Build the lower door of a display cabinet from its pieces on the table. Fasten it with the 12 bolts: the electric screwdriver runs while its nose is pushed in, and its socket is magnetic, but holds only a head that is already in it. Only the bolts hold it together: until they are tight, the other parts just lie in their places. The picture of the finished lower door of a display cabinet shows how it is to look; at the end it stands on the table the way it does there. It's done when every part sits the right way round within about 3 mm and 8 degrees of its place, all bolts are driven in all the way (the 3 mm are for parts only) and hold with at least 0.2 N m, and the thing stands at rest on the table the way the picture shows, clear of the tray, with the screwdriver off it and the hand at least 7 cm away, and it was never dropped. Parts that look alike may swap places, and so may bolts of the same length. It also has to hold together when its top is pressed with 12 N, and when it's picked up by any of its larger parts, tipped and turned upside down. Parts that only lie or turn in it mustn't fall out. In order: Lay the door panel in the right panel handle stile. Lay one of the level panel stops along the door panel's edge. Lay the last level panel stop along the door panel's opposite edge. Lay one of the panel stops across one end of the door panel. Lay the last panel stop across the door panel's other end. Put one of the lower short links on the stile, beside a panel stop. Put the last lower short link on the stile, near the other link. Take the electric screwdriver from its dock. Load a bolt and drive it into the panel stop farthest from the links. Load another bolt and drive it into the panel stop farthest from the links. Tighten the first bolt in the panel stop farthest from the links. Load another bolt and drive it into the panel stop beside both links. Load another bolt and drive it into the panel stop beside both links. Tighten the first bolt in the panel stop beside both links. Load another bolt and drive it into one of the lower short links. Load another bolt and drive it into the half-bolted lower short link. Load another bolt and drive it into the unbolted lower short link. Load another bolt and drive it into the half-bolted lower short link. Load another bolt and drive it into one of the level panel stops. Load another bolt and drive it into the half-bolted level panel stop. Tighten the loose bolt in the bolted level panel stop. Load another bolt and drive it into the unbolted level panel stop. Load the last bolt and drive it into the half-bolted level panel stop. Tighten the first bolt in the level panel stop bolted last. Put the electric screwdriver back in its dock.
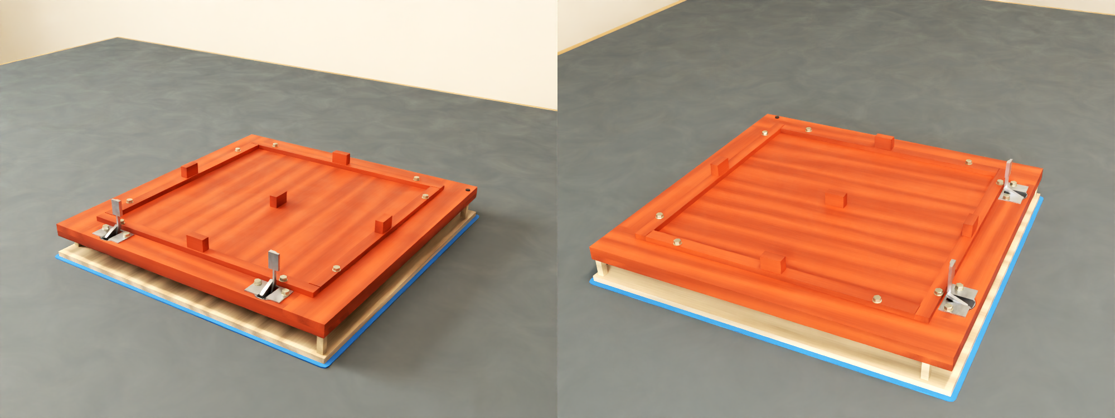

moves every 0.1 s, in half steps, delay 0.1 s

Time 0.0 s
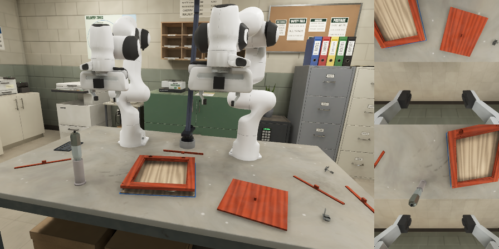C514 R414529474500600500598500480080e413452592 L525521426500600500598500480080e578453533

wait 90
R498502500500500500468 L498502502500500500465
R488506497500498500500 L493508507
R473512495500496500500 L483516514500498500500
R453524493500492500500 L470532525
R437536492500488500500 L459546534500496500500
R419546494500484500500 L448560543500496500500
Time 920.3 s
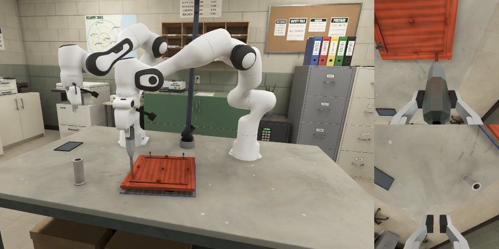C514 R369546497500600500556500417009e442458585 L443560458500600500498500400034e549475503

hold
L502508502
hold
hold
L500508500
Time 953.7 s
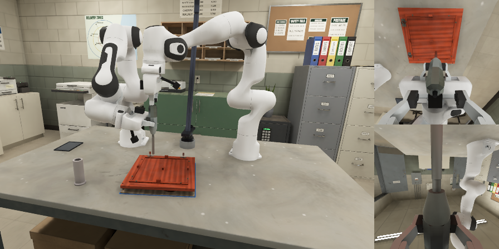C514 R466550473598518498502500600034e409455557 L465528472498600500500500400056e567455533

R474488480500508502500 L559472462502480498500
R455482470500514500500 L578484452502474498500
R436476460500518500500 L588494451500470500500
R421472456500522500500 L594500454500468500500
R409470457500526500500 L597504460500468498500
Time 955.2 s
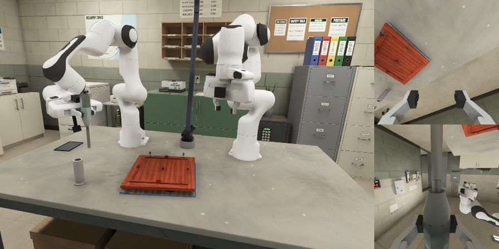C514 R401539455580518443558500582034e402453566 L538532447499600500573501431056e576452557

R437530510500516498500 L602528496500470498500
R461528508500510500500 L602528500500470498500
R480522504500506500500 L603526504500468498500
R492516501 L603526508500468498500
L602528514500470498500e491504513
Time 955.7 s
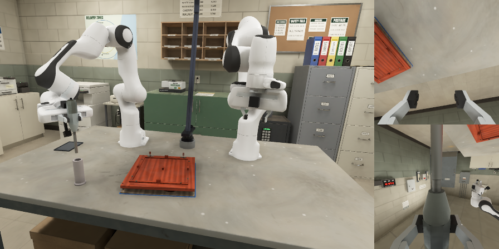C514 R389546457574517435566500575034e397454564 L565539447499600500589501455056e577453561

L596530519500470498500
L584524520500474498500
L568522517500478498500
L546514514500484498500
L527508509500492500500
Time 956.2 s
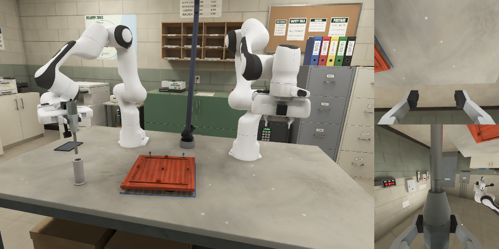C514 R389547457574517435566500575034e397455563 L587546452499600500598501478056e575453564

L513502505
L502502502
L498500500500500498500
hold
hold
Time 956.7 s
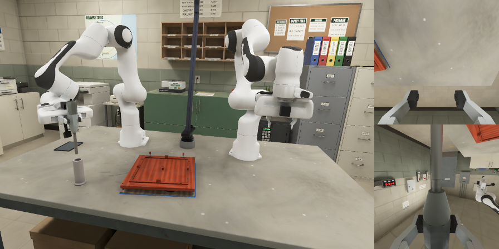C514 R389547456574517435566500575034e397455563 L590546453500600500598500480056e575453564

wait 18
R500500500
R500504500
R500512500
R500524500
R500536500
R500552500
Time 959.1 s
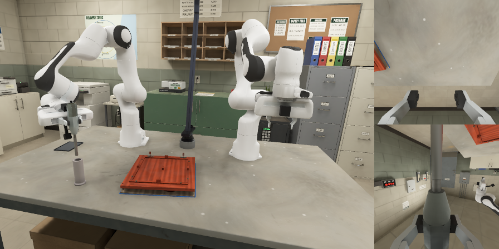C514 R389550456574517435566500575034e395455562 L589546453500600500598500480056e575453565

R500564500e460520466
R500572500
R500572502
R500568502
R498558500
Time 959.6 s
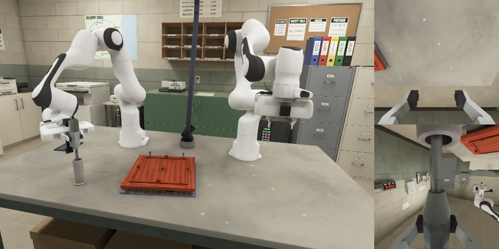C514 R389567456574517435566500575034e386461552 L589546453500600500598500480056e575453565

R500544500
R500530500
R500520500
R500514500
R500508500
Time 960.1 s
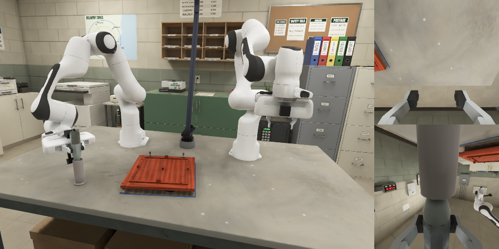C514 R389578456574517435566500575034e380467546 L589546453500600500598500480056e575453565

R500504500
hold
hold
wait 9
R500500498500500500522
hold
